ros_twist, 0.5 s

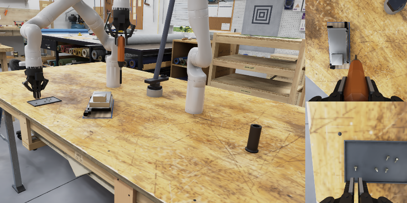R 611 -269 820, 0 0 -100, -100 -1 0, 6. L 331 58 1107, 0 0 -100, -75 66 0, 32. Camera 1137 976 1203, -72 -62 -31, -67 74 5

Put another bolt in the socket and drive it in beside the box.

right_twist: {linear: {x: 0.002, y: 0.002, z: -0.034}, angular: {x: -0.01, y: 0.01, z: -0.02}}
right_gripper: {position: 0.008}
left_twist: {linear: {x: 0.000, y: 0.000, z: 0.000}, angular: {x: 0.00, y: 0.00, z: 0.00}}
left_gripper: {position: 0.000}
